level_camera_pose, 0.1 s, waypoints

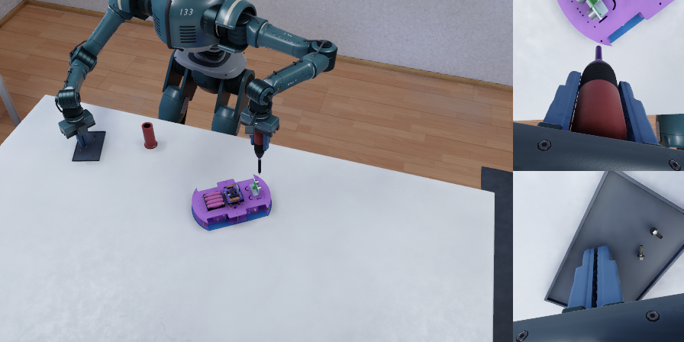R -621 1363 1363, 0 100 0, 74 0 67, 2. L 12 1186 1186, 0 100 0, -83 0 55, 35. Base. Camera 1378, 0 74 67, 100 0 0
R345841591500600500574500567002 L503796546500600500417500555035 B500500500

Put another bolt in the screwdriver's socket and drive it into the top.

R345841591500600500574500567000 L503796547501600500416501555000
